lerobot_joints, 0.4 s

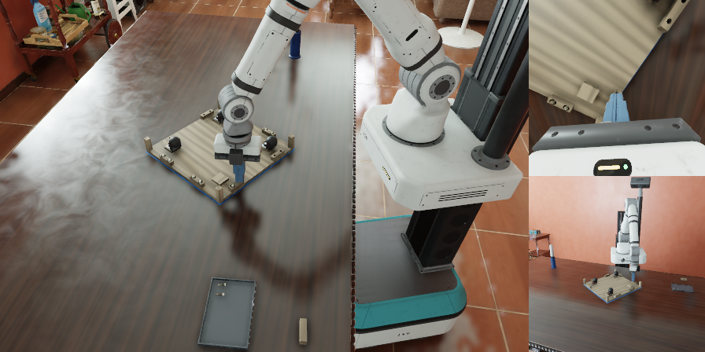R joints -5 36 114 0 30 110, 540 41 38, 0 0 -100, -96 27 0, 0. Torso joints 455. Base. Camera 612 829 776, -13 -72 -68, -99 17 0
{"j1.pos": -4.9, "j2.pos": 36.3, "j3.pos": 114.2, "j4.pos": -0.1, "j5.pos": 29.6, "j6.pos": 110.3, "grip.pos": 0, "t1.pos": 455.0, "forward.pos": 0.0, "left.pos": 0.0, "turn_left.pos": 0.0}

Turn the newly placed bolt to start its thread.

{"j1.pos": -4.7, "j2.pos": 36.5, "j3.pos": 114.3, "j4.pos": 0.1, "j5.pos": 29.3, "j6.pos": 158.3, "grip.pos": 4, "t1.pos": 454.8, "forward.pos": 0.0, "left.pos": 0.0, "turn_left.pos": 0.0}
